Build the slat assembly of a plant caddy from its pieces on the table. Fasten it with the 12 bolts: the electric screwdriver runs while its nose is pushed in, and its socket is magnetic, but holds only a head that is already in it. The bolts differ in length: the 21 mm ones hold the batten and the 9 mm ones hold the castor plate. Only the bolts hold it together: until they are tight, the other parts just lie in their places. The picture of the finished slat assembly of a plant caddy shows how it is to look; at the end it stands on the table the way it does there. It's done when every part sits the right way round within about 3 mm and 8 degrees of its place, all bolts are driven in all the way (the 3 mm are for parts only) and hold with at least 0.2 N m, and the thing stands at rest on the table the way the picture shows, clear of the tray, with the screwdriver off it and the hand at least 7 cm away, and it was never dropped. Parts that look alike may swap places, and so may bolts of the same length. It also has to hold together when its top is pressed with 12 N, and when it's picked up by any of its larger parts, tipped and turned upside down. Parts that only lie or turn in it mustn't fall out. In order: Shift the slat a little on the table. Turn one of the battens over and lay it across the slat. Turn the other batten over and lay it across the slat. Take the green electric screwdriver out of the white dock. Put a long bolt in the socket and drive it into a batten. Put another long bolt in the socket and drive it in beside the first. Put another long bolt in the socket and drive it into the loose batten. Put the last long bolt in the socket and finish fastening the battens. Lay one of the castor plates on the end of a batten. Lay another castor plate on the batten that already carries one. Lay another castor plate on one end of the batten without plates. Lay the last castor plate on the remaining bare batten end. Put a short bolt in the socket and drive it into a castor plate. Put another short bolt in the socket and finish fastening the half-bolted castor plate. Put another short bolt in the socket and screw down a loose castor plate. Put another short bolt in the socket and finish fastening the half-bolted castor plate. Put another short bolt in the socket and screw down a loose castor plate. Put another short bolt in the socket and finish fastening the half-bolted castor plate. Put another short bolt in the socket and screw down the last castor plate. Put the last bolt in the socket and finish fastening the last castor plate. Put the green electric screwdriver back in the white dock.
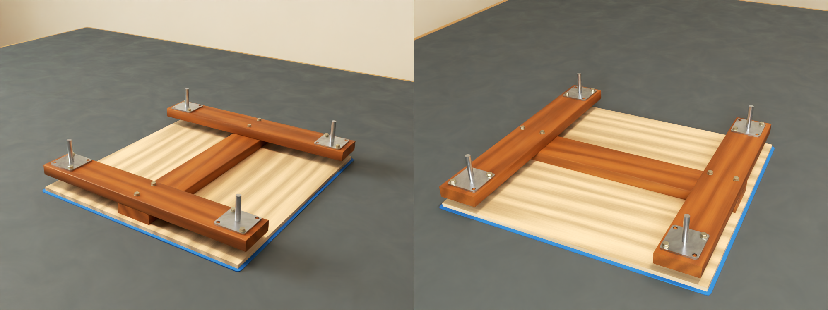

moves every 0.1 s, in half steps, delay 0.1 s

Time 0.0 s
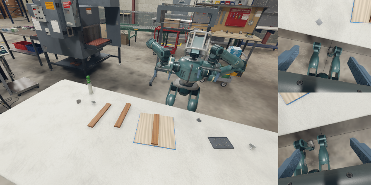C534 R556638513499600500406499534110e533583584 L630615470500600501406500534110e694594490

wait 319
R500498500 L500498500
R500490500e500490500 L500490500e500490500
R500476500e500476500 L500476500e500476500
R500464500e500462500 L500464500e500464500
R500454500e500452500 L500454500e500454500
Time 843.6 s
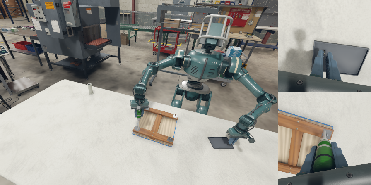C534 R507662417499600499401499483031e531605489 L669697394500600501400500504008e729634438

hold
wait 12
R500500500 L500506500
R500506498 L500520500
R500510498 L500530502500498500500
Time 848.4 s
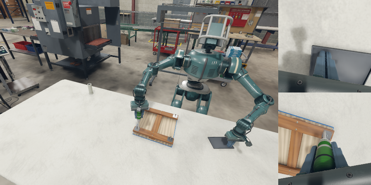C534 R507665417499600498401499483031e531606489 L669706394500600500400500503002e728637439

hold
hold
hold
hold
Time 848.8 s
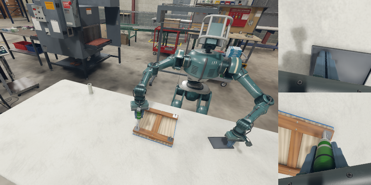C534 R507665417499600498401499483031e531606489 L669706394500600500400500503002e728637439

hold
hold
hold
hold
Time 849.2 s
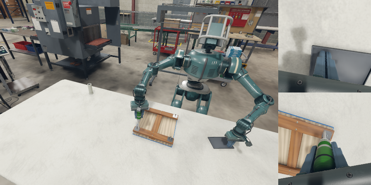C534 R507665417499600498401499483031e531606489 L669706394500600500400500503002e728637439

hold
hold
hold
hold
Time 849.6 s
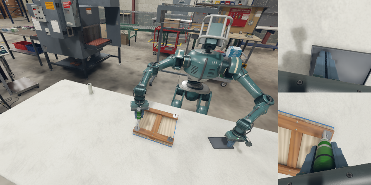C534 R507665417499600498401499483031e531606489 L669706394500600500400500503002e728637439

hold
hold
hold
hold
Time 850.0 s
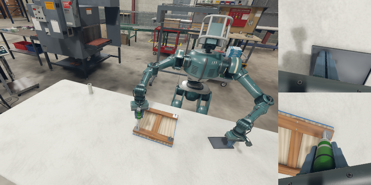C534 R507665417499600498401499483031e531606489 L669706394500600500400500503002e728637439

hold
hold
hold
hold
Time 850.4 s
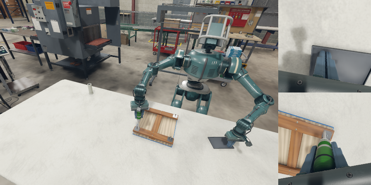C534 R507665417499600498401499483031e531606489 L669706394500600500400500503002e728637439

hold
hold
hold
hold
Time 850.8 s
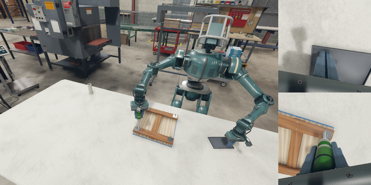C534 R507665417499600498401499483031e531606489 L669706394500600500400500503002e728637439

hold
hold
hold
hold
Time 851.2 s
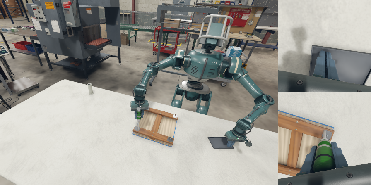C534 R507665417499600498401499483031e531606489 L669706394500600500400500503002e728637439

hold
hold
hold
hold
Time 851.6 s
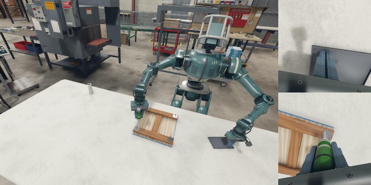C534 R507665417499600498401499483031e531606489 L669706394500600500400500503002e728637439

hold
hold
hold
hold
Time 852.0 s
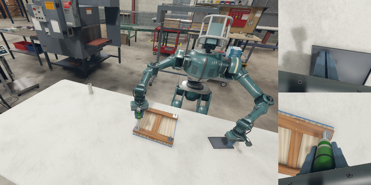C534 R507665417499600498401499483031e531606489 L669706394500600500400500503002e728637439

hold
hold
hold
hold
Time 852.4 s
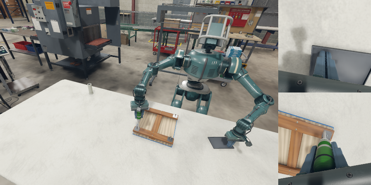C534 R507665417499600498401499483031e531606489 L669706394500600500400500503002e728637439

hold
hold
hold
hold
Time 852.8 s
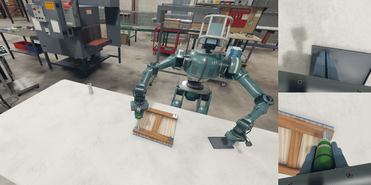C534 R507665417499600498401499483031e531606489 L669706394500600500400500503002e728637439

hold
hold
hold
hold
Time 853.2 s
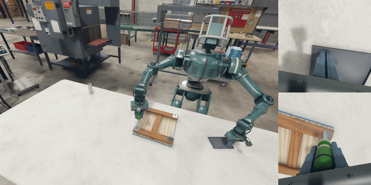C534 R507665417499600498401499483031e531606489 L669706394500600500400500503002e728637439

hold
hold
hold
hold
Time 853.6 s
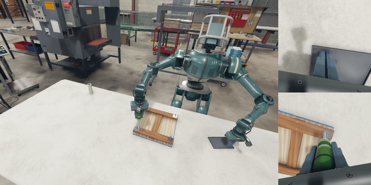C534 R507665417499600498401499483031e531606489 L669706394500600500400500503002e728637439

hold
hold
hold
hold
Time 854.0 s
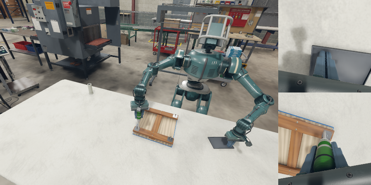C534 R507665417499600498401499483031e531606489 L669706394500600500400500503002e728637439

hold
hold
hold
hold
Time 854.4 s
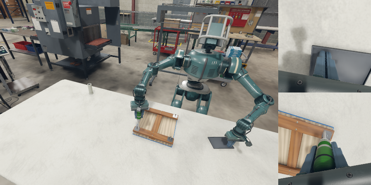C534 R507665417499600498401499483031e531606489 L669706394500600500400500503002e728637439

hold
hold
hold
hold
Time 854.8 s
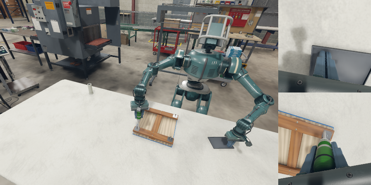C534 R507665417499600498401499483031e531606489 L669706394500600500400500503002e728637439

hold
hold
hold
hold
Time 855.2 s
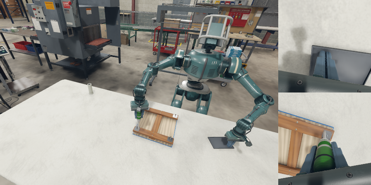C534 R507665417499600498401499483031e531606489 L669706395500600500400500503002e728637439

hold
hold
hold
hold
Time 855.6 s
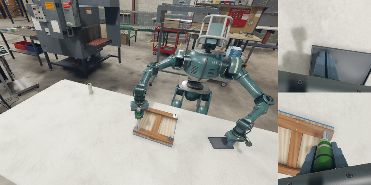C534 R507665417499600498401499483031e531606489 L669706395500600500400500503002e728637439

L500500500
R500506500 L498484502
R500508500 L496466502e506482495
R500510500 L481454510505488510500
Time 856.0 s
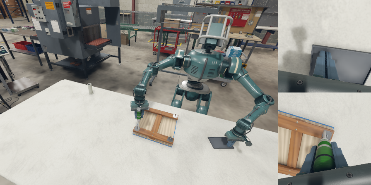C534 R507665417499600498401499483031e531606489 L669704395500600500400500503002e729636438

R500512500 L464454523512472523500
R500512500 L451458532517464534500
L445462535519462538500
L443466535521462536500
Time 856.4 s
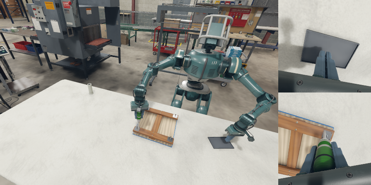C534 R507665417499600498401499483031e531606489 L660694400480598508404481481002e733636441

L441468535523462534500
L441470537527462534500
R500510500 L443472537529464535500
L445474535531468533500e511514517
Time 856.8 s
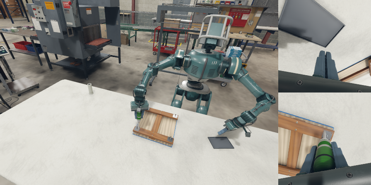C534 R507665417499600498401499483031e531607489 L647687409452586515421465449002e735639444

L445476535535468531500
R500510500 L445478535537470531500
L445478537539472531500
R500510500 L447480536541474532500
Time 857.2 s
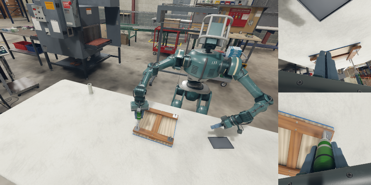C534 R507666417499600498401499483031e531606488 L635681417428566522445466423002e736644448

L447482536542478530500
R500510500 L447484536544482530500
L447486536546484530500
R500510500 L455490528540486525500
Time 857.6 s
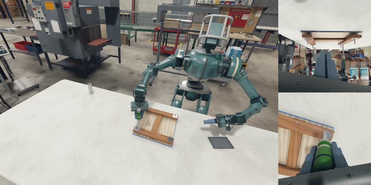C534 R507666417499600498401499483031e531607488 L622676426411536527467488406002e732654454

L464492521533488519500
R500510500 L479496512519492512500
hold
R500510500
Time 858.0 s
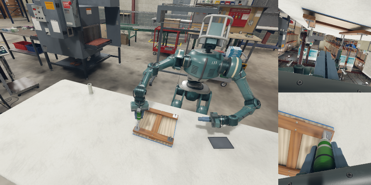C534 R507666417499600498401499483031e531607488 L617675429406522526473501404002e730658457

hold
hold
R500510500
hold
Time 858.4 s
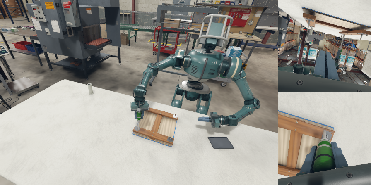C534 R507666417499600498401499483031e531607488 L617675429406523526473501404002e730658457

hold
hold
hold
hold
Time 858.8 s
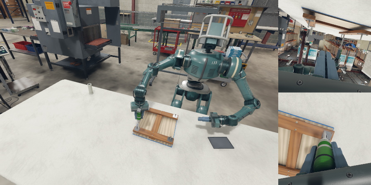C534 R507666417499600499402499483031e531607488 L617675429406523526473500404002e730658457

hold
hold
hold
hold
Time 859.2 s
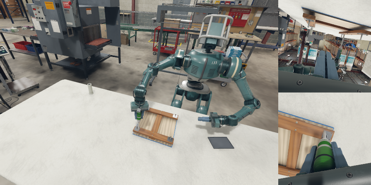C534 R507666417499600499401499483031e531607488 L617675429406523526473500404002e730658457

hold
hold
hold
hold
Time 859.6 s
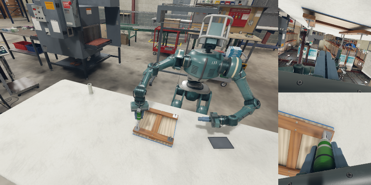C534 R507666417499600499401499483031e531607488 L617675429406523526473500404002e730658457

hold
hold
hold
hold
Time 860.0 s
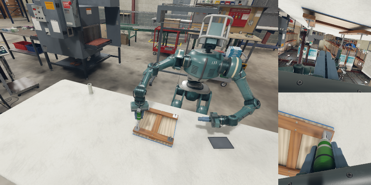C534 R507666417499600499401499483031e531607488 L617675429406523526473500404002e730658457

hold
R500504500
R500498500
hold
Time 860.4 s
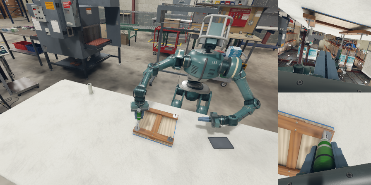C534 R507666417499600499401499483031e531606488 L617675429406523526473500404002e730658457

hold
R500506502
R500508502
R500512500
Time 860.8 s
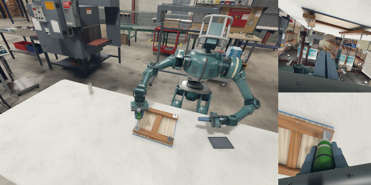C534 R507666417499600498401499483031e531607489 L617675429406523526473500404002e730658457

R500512500
R500512500
hold
hold
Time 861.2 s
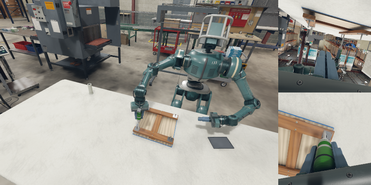C534 R507666417499600498402499483031e531607488 L617675429406523526473500404002e730658457

hold
hold
hold
hold
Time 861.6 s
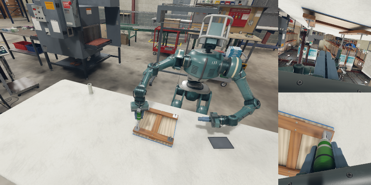C534 R507666417499600498401499483031e531607488 L617675429406523526473500404002e730658457

hold
hold
hold
hold
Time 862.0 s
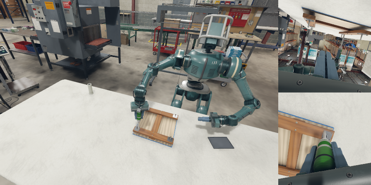C534 R507666417499600498401499483031e531607488 L617675429406523526473500404002e730658457

hold
hold
R500508500
R500490500 L490502503
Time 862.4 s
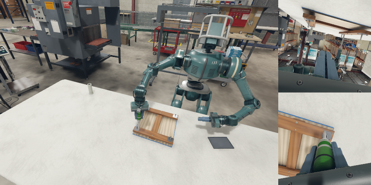C534 R507666417499600498401499483031e531607488 L617675429406523526473500404002e730658457

R500468500 L477506506
R516446503 L471506508
R538428505 L473504508
R565438510 L479504506
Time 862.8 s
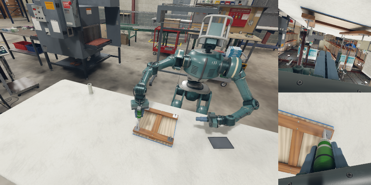C534 R510658418499600499401499483031e529602491 L612676431406523526473501404002e726660456

R587458511e482474527 L484506505
R597466512 L486504505e491500493
R599468514 L488502505
R599468514 L492502503
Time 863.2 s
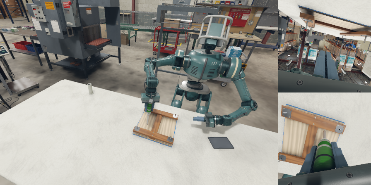C534 R532648421499600498401498483031e526597496 L608677432406523526473501404002e724660455

R599470514 L496502502
R599468514
R599468514
R599472512e518480481
